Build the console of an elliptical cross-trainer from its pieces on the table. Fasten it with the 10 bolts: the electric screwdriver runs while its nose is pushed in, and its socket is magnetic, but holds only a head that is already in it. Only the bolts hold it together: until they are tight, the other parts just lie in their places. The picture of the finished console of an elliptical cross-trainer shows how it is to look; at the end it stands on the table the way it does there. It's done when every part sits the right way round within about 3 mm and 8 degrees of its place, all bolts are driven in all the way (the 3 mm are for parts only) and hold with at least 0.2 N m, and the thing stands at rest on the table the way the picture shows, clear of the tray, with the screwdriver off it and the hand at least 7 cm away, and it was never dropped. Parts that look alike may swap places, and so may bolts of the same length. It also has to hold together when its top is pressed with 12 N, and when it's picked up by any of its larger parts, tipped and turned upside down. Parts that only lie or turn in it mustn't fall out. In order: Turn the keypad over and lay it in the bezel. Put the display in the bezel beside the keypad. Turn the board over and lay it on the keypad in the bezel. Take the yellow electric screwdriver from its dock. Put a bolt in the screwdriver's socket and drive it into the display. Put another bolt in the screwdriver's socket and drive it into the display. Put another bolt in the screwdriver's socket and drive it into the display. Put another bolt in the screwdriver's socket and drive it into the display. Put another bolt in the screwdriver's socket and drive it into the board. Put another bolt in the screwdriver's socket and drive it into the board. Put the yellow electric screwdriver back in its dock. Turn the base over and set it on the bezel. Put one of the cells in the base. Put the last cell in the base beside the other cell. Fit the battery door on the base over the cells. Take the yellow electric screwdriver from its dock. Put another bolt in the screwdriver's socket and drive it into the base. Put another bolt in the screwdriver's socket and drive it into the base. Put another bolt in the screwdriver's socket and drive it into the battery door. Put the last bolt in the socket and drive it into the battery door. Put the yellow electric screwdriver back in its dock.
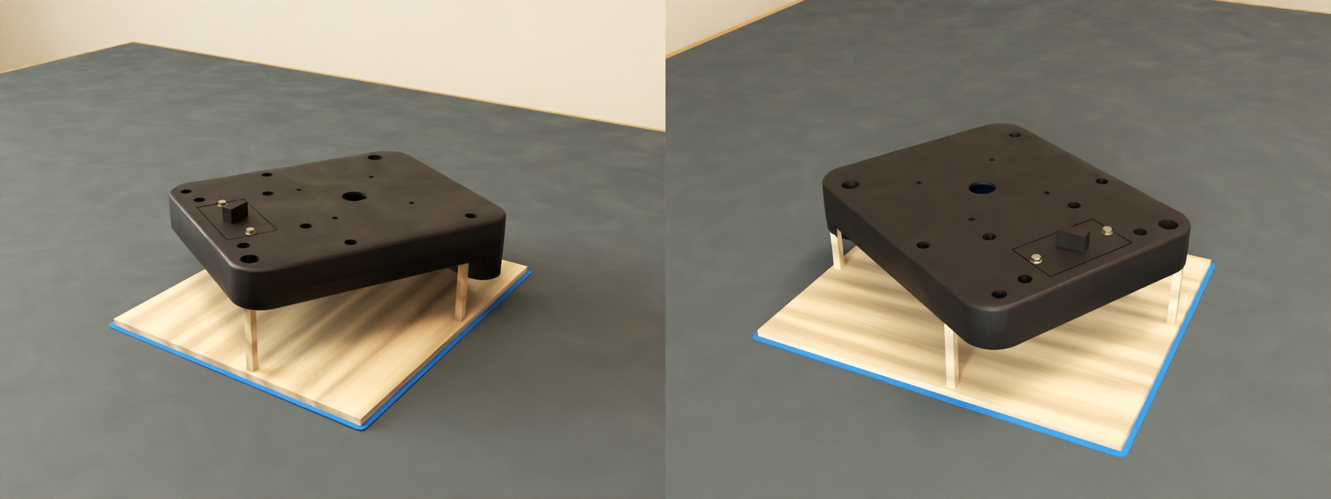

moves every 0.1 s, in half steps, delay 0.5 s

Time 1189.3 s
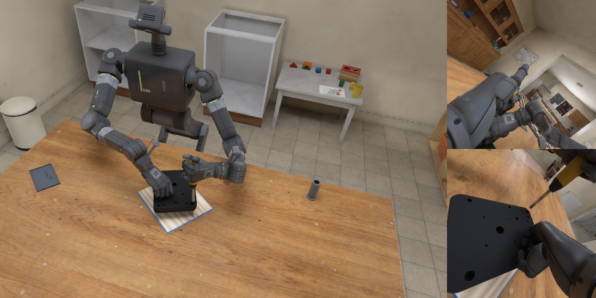C540 R451761486501600499586498449004t517533606i518561608m506544574r490540566l479539559e372724549 L471704480413489548545518587000t569407579i522465568m505471561r489475556l471457571e526746550

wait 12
Ri500501501
hold
hold
hold
Ri499501501
hold
hold
hold
hold
hold
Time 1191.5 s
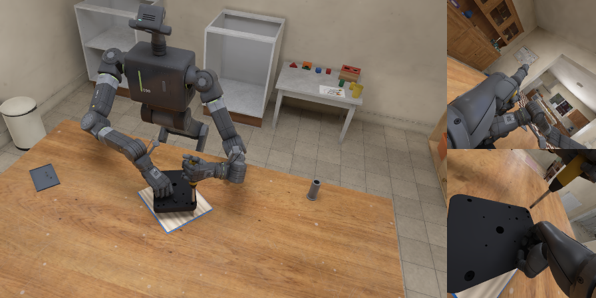C540 R451761486501600499586498449004t518533606i518561608m506544574r490540566l479539559e372724549 L471704480413489548545518587000t569407579i522465568m505471561r489475556l471457571e526746550

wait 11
Ri500501502
hold
hold
Ri499501501
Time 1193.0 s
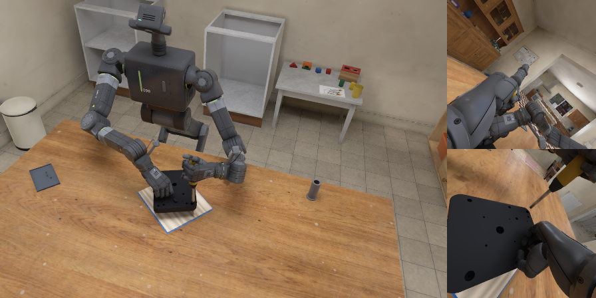C540 R451761486501600499586498449004t518533606i518561608m506544574r490540566l479539559e372724549 L471704480413489548545518587000t569407579i522465568m505471561r489475556l471457571e526746550

hold
hold
hold
Ri499502501
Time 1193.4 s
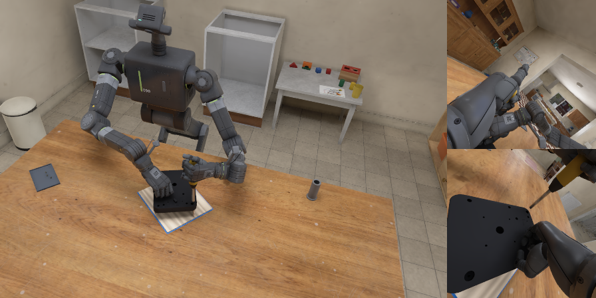C540 R451761486502600499586498449004t518533606i518560608m506544574r490540566l479539559e372724549 L471704480413489548545518587000t569407579i522465568m505471561r489475556l471457571e526746550

hold
hold
hold
hold
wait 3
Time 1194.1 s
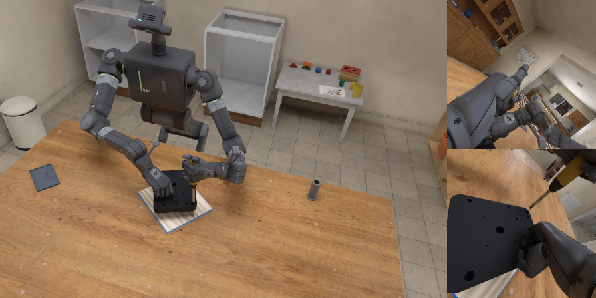C540 R451761486502600499586498449004t518533606i518561608m506544574r490540566l479539559e372724549 L471704480413489548545518587000t569407579i522465568m505471561r489475556l471457571e526746550

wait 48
Ri500501501
R499498502
R499482502e495482491 L504496501
R498462501500502500500e487464483 L508494500
R498444492498512499500e479446477 L515494500
R497440484494522495500i500499499e479440477 L516494499
R499450475492532494500e482444480 L518494499
R497462470492538494500e491452484 L520492498
R497476468492540494500e498460486 L522494498
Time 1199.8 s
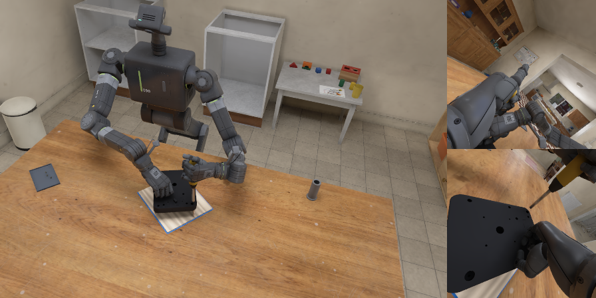C540 R451759486501600499586498449005t518533606i518561609m506544574r490540566l479539559e371721548 L471704480413489548545518587000t569407579i522465568m505471561r489475556l471457571e526746550

R499478467492540494500e503462489 L524492497
R499482467492540494500e509466489 L524492495
R499484467492540494500e516466489 L524492495
R496484466492540494500e520468490 L524492495
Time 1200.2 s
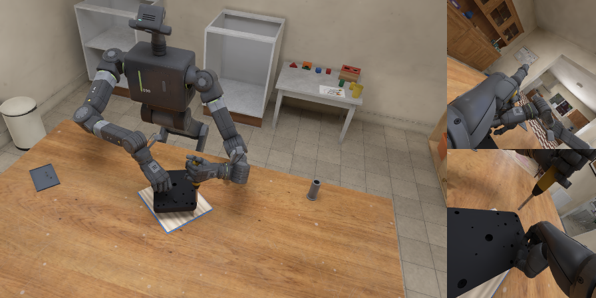C540 R451749482503600495577494436004t518533606i518561608m506544574r490540566l479539559e367711544 L475704479413489548545518587000t569407579i522465568m505471561r489475556l471457571e527745550

R496484466492540494500 L522494496
R499484467490540495500 L520492496
R499488467490540495500 L520494496
R499488469492538494500 L518494497
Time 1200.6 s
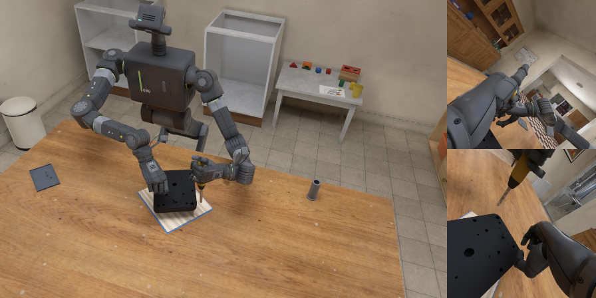C540 R451746475505599489557488419004t518533606i518561608m506544574r490540566l479539559e368704542 L479703478413489548545518587000t569407579i522465568m505471561r489475556l471457571e529743548

R497488468492540494500e544494495 L516494497
R499486469492538494500 L512492499
R500484473491536496500 L508494500
R500486479493530496500 L506494500
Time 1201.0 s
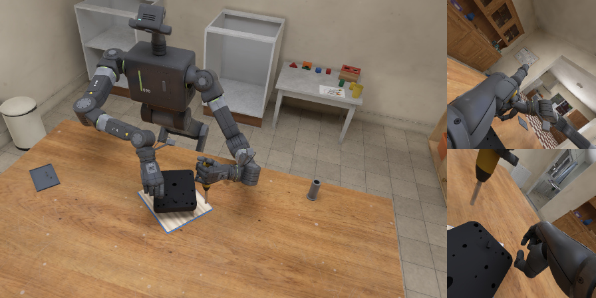C540 R451744468505598482533482407004t518533606i518561608m506544574r490540566l479539559e373702541 L484703476413489548545518587000t569407579i522465568m505471561r489475556l471457571e530741547

R497490484495522497500 L504496501
R496494493498512499500 L502496501
R498496499
hold
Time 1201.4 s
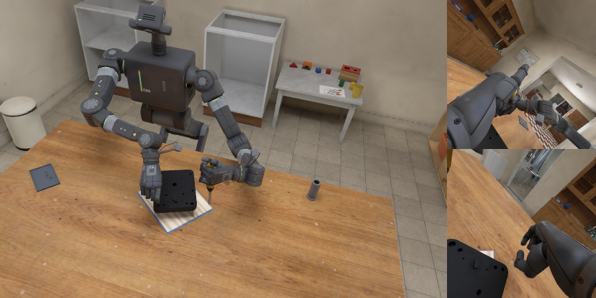C540 R451742461504597477507476403004t518533606i518561608m506544574r490540566l479539559e382701540 L487702475413489548545518587000t569407579i522465568m505471561r489475556l471457571e531740546

hold
hold
hold
hold
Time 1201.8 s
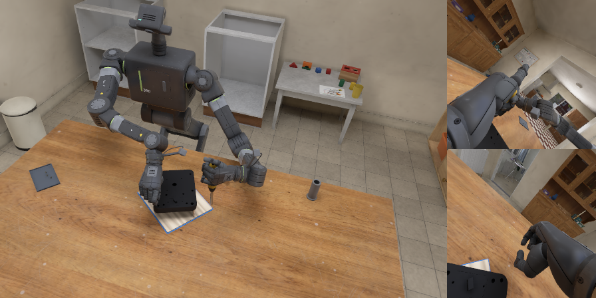C540 R451740457502596474494474404004t518533606i518561608m506544574r490540566l479539559e386701540 L489702475413489548545518587000t569407579i522465568m505471561r489475556l471457571e531740546

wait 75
R498498509500494500500 L497496505
R499502519502484501500 L492496507498500501500
R498506528505472503500 L484496509
R498506536507464504500 L476496511
R497506538508460506500 L474498512498500499500
R499506540508460506500e461496501 L472500512
R499506538508460506500 L470500513496500499500
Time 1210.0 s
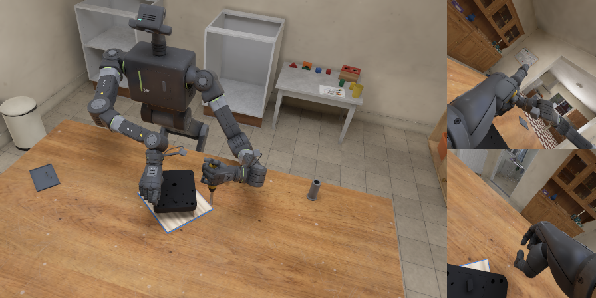C540 R451740458502596474496474404004t518533606i518561608m506544574r490540566l479539559e384701540 L488702475413489548545518587000t569407579i522465568m505471561r489475556l471457571e531740546

R500506537508460506500 L468500513
R500508537508460506500 L468498513496500501500
R499508538508458506500 L470496513
R497508538510458505500 L470496513
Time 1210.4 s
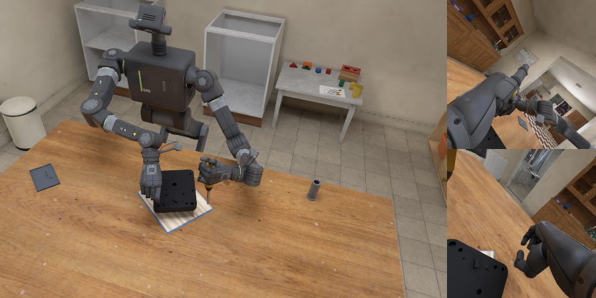C540 R451742464504598479520478404004t518533606i518561608m506544574r490540566l479539559e375702541 L484702476413489548545519587000t569407579i522465568m505471561r489475556l471457571e529742548

R499508538509458504500 L472498512498500499500
R499506538507460504500 L472500512
R499508540508460506500 L473502514498500501500
R499508540508460506500e494496500 L477504513498500501500
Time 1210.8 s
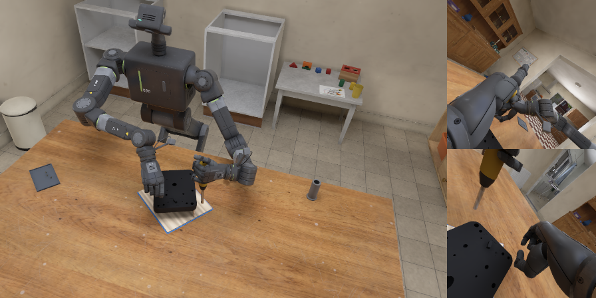C540 R451744472505599485546485412004t518533606i518561608m506544574r490540566l479539559e369701541 L479703478413489548545521587000t569407579i522465568m505471561r489475556l471457571e527745549

R501512539508460506500 L482510509
R499522532507464504500 L489512505498500499500
R500536523505476503500 L493512504
R500544515502488501500 L497508503
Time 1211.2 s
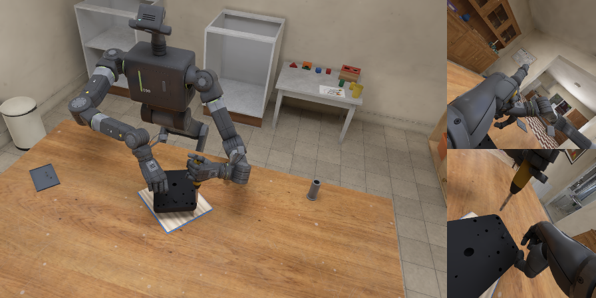C540 R451746479505600492568491428004t518533606i518561608m506544574r490540566l479539559e365702542 L473703480413489548545522587000t569407579i522465568m505471561r489475556l471457571e525747550

R500538508 L499506502
R497526505
R497512503500500500500
hold
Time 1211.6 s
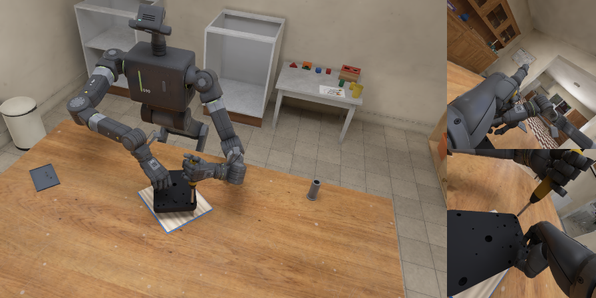C540 R451750485502600498584497446004t518533606i518561608m506544574r490540566l479539559e365703542 L471706481413489548545523586000t569407579i522465568m505471561r489475556l471457571e523749551

hold
hold
hold
hold
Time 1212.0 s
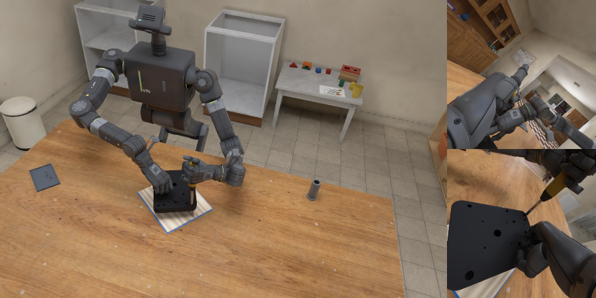C540 R451757486502600499586498449004t518533606i518561608m506544574r490540566l479539559e365707543 L471708481413489548545523586000t569407579i522465568m505471561r489475556l471457571e523749552

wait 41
L499498502499500498500
L498500501503500497500
L498502501
hold
hold
L497496503499500498500
hold
hold
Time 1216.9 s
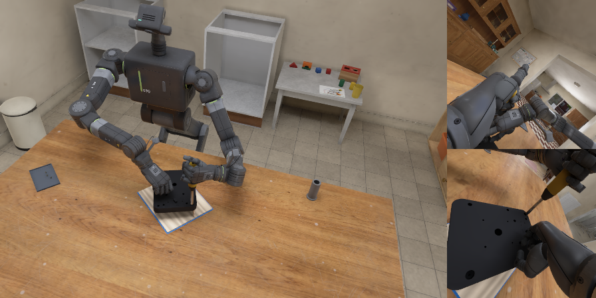C540 R451757486502600499586498449004t518533606i518561608m506544574r490540566l479539559e365707543 L470708481413488548545521587000t569407579i522465568m505471561r489475556l471457571e524749552

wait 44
L501496502500500500500
hold
hold
L499494502499500498500
hold
hold
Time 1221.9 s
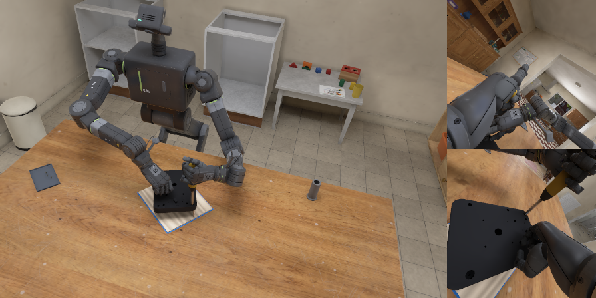C540 R451757486502600499586498449004t518533606i518561608m506544574r490540566l479539559e365707543 L470708481413488548545521587000t569407579i522465568m505471561r489475556l471457571e524749552

hold
hold
hold
hold
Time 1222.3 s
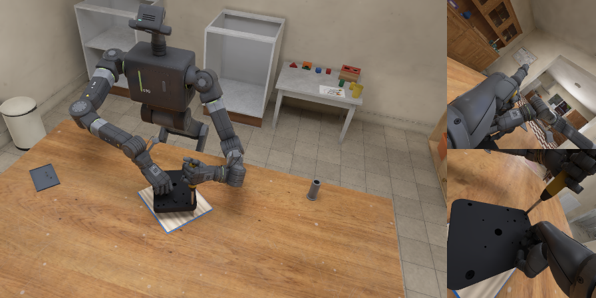C540 R451757486502600499586498449004t518533606i518561608m506544574r490540566l479539559e365707543 L471708481413488548545520587000t569407579i522465568m505471561r489475556l471457571e524749552

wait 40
L497498505
L495498506
hold
hold
hold
hold
hold
hold
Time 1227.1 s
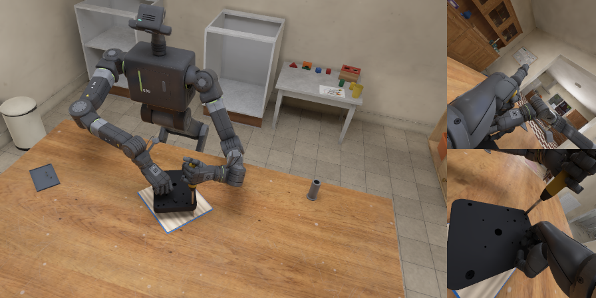C540 R451757486502600499586498449004t518533606i518561608m506544574r490540566l479539559e365707543 L470708481413488548545520587000t569407579i522465568m505471561r489475556l471457571e524749552

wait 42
L499496502
L501498502
L500500500
L500502500
hold
L499500502
L497500503
L497502503
L499496502
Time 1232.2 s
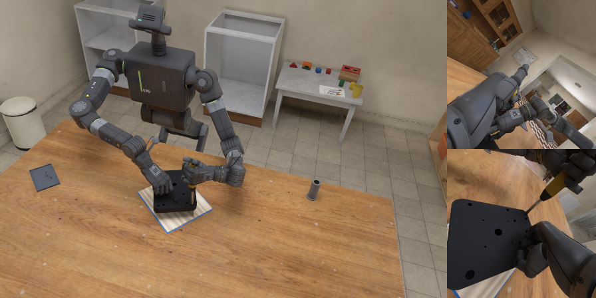C540 R451757486502600499586498449004t518533606i518561608m506544574r490540566l479539559e365707543 L471709481413488548545520587000t569407579i522465568m505471561r489475556l471457571e523749552

hold
hold
hold
hold
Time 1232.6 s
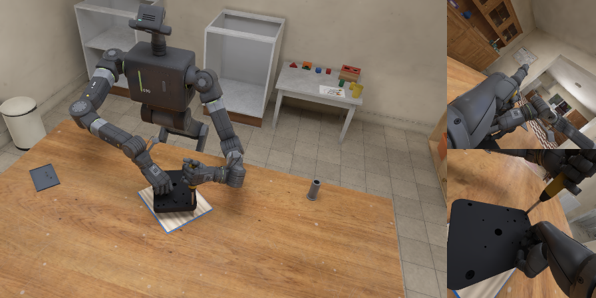C540 R451757486502600499586498449004t518533606i518561608m506544574r490540566l479539559e365707543 L470709481413488548545520587000t569407579i522465568m505471561r489475556l471457571e523749552

hold
hold
hold
hold
hold
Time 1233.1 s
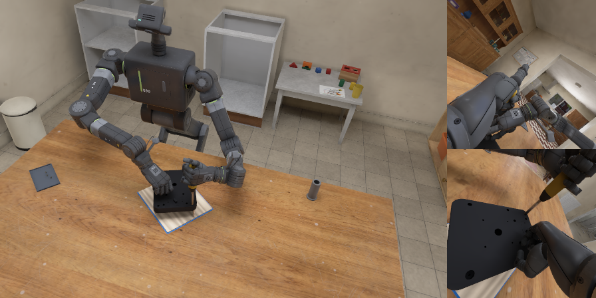C540 R451757486502600499586498449004t518533606i518561608m506544574r490540566l479539559e365707543 L471709480413488548545520587000t569407579i522465568m505471561r489475556l471457571e523749552

hold
hold
hold
hold
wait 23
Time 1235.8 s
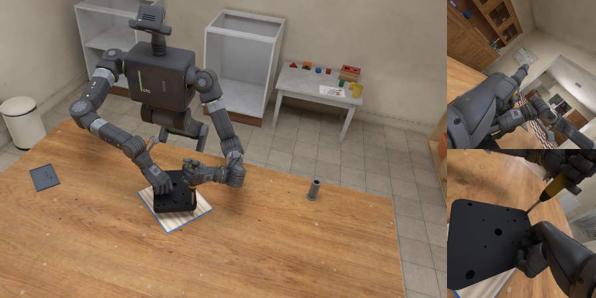C540 R451757486502600499586498449004t518533606i518561608m506544574r490540566l479539559e365707543 L471709480413488548545520587000t569407579i522465568m505471561r489475556l471457571e523749552

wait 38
L497496505
L495496506
hold
hold
L501498502
L502498499
hold
L499498504
hold
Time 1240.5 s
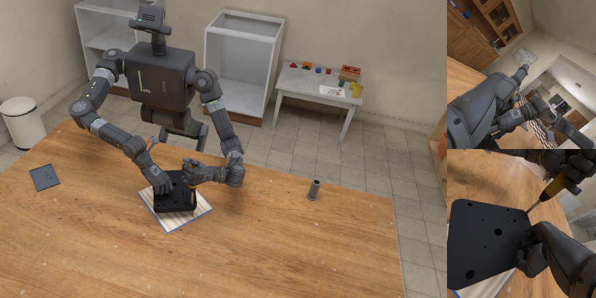C540 R451757486502600499586498449004t518533606i518561608m506544574r490540566l479539559e365707543 L470709481413488548545520587000t569407579i522465568m505471561r489475556l471457571e523749552

L496496507
L495496506
L497498503
hold
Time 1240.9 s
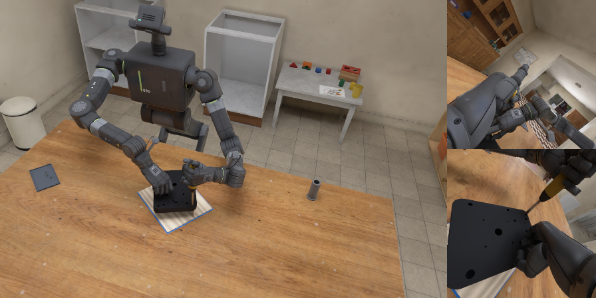C540 R451757486502600499586498449004t518533606i518561608m506544574r490540566l479539559e365707543 L471710480413488548545520587000t569407579i522466568m505471561r489475556l471457571e523749552

L500498500
hold
hold
L497496505
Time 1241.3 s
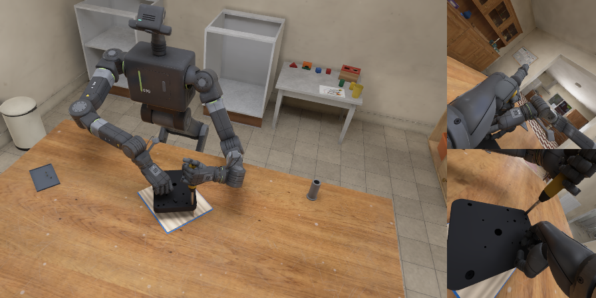C540 R451757486502600499586498449004t518533606i518561608m506544574r490540566l479539559e365707543 L470710481413488548545520587000t569407579i522466568m505471561r489475556l471457571e523749552

hold
L497498505
L499498502
hold
hold
